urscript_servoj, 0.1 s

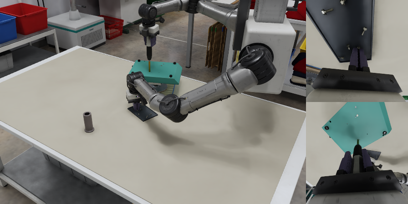R joints 101 40 -96 96 97 -97 -12, 545 -219 303, -4 -11 -99, -93 38 0, 28. L joints 52 5 -61 65 47 -89 -12, 582 -5 16, 3 -6 -100, 88 48 0, 3. Torso joints 312. Base. Camera 228 1299 899, 17 -83 -53, -98 -19 -1
servoj([1.7700, 0.6959, -1.6791, 1.6721, 1.7014, -1.6914, -0.2159]) # right
rq_move(179) # right
servoj([0.9157, 0.0867, -1.0717, 1.1429, 0.8179, -1.5546, -0.2071]) # left
rq_move(248) # left
set_torso([0.312])
set_base([0.000, 0.000, 0.0000])

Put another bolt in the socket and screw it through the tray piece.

servoj([1.7611, 0.6994, -1.6833, 1.6825, 1.6920, -1.6775, -0.2096]) # right
rq_move(255) # right
servoj([0.9134, 0.0900, -1.0719, 1.1486, 0.8179, -1.5558, -0.2055]) # left
rq_move(239) # left
